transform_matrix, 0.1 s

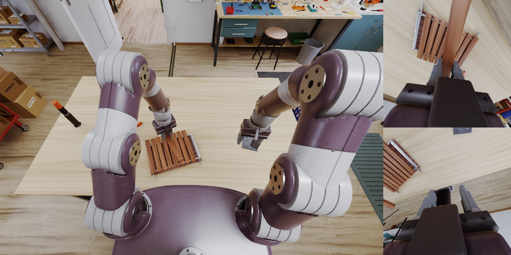R 346 -226 1100, 0 0 -100, -13 -99 0, 60. L 420 133 1012, -3 1 -100, -53 85 2, 26. Base. Camera 13 1 1701, 55 1 -83, 2 -100 0
right matrix: 0.991 -0.134 -0.002 0.346 -0.134 -0.991 0.004 -0.226 -0.002 -0.003 -1.000 1.100; gripper: 0.060
left matrix: -0.850 -0.527 -0.026 0.420 -0.527 0.850 0.007 0.133 0.019 0.020 -1.000 1.012; gripper: 0.026
base: 0.000 0.000 0.000

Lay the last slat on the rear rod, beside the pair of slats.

right matrix: 0.991 -0.134 -0.003 0.346 -0.134 -0.991 0.005 -0.226 -0.004 -0.004 -1.000 1.100
left matrix: -0.880 -0.474 -0.018 0.445 -0.474 0.880 0.000 0.102 0.016 0.009 -1.000 0.980; gripper: 0.021
